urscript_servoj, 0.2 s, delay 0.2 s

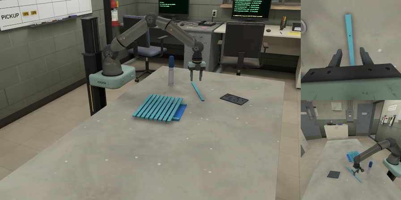R joints -19 48 -16 76 14 58 60, 658 102 68, 0 0 -100, 86 51 0, 50. Torso joints 430. Base. Camera 1150 -1594 725, -41 81 -42, 90 44 -2
servoj([-0.3328, 0.8329, -0.2841, 1.3255, 0.2470, 1.0193, 1.0469])
rq_move(139)
set_torso([0.430])
set_base([0.000, 0.000, 0.0000])

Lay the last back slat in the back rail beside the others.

servoj([-0.3336, 0.8526, -0.2788, 1.3386, 0.2522, 0.9873, 1.0460])
